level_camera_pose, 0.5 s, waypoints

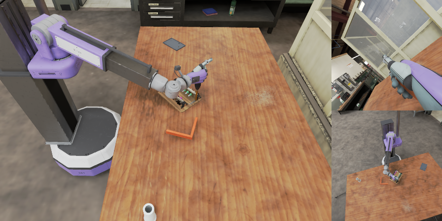R 178 673 910, 20 2 98, 98 -6 -20, 0, tips 65 95 80, 22 30 64, 5 29 66, -11 29 68, -28 37 72. Base. Camera 1655, 0 75 66, 100 0 0
R544668477520502598598494480000t500500500i500500500m500500500r500500500l500500500 B500500500

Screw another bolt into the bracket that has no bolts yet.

R544659480518502598598494482000t500501500i500502496m500502492r500501494l500499497
